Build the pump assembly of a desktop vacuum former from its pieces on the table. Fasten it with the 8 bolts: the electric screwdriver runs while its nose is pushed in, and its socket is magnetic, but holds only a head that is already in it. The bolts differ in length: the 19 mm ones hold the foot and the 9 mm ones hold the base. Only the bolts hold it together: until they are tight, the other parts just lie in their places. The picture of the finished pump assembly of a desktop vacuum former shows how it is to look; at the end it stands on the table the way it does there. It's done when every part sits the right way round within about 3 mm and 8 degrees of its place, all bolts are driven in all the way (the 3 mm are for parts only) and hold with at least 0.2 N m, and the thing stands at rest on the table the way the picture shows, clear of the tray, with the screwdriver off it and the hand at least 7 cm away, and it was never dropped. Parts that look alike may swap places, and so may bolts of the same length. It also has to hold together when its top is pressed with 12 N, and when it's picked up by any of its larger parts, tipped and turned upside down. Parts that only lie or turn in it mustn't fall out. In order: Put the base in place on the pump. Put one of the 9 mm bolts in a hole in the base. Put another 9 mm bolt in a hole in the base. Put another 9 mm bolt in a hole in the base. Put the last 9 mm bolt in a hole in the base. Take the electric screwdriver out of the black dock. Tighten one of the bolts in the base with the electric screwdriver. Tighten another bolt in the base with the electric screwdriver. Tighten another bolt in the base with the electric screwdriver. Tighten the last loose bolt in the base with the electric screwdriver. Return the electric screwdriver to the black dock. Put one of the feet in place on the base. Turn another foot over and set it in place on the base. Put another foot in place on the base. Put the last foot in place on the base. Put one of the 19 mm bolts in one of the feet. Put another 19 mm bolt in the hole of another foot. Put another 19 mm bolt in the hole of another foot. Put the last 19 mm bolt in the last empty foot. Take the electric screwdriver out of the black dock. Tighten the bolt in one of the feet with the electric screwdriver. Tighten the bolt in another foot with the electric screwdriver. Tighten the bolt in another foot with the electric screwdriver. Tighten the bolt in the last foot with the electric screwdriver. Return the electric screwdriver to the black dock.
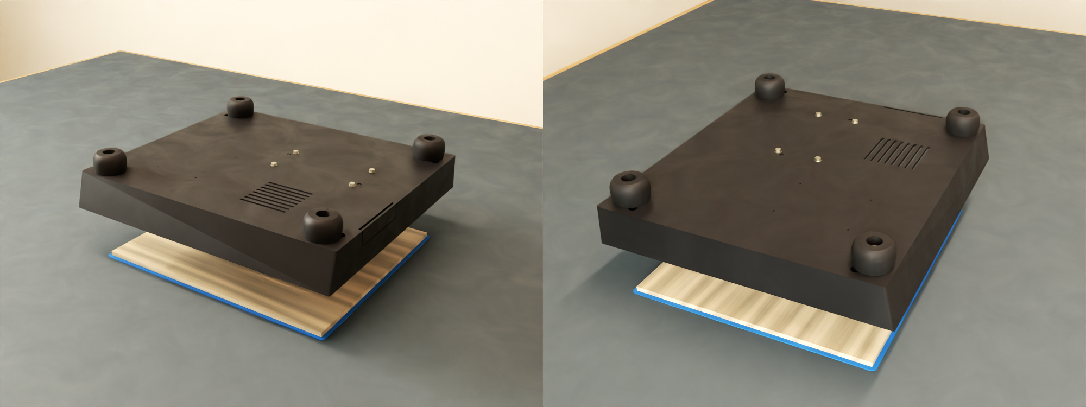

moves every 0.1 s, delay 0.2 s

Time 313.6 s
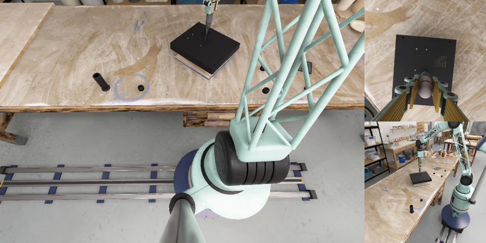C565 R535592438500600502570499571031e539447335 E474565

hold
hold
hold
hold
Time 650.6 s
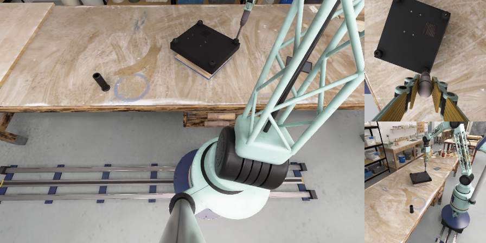C565 R578588436498600500549501587030e557448335 E474565

hold
hold
hold
R500504500
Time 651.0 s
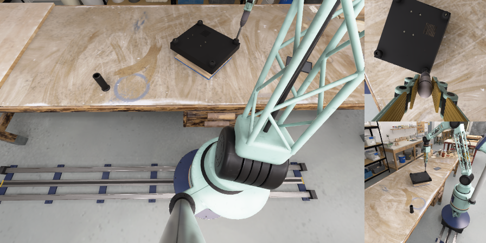C565 R578588436498600500550501587030e557448335 E474565

hold
hold
hold
R500504499
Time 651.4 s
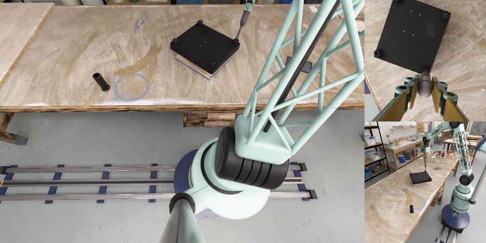C565 R578588436498600500550501587030e557448335 E474565

hold
R500504500
hold
hold
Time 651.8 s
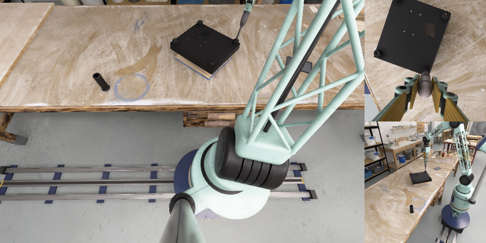C565 R578589436498600500549501587030e557448335 E474565

R500504499
hold
hold
hold
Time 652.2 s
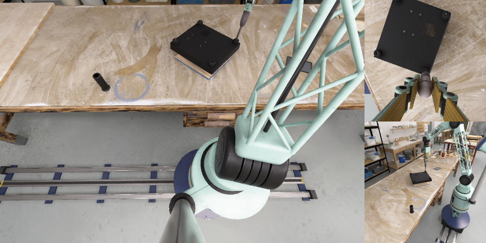C565 R578589436498600500549501587030e557448335 E474565

hold
hold
R500504500
hold
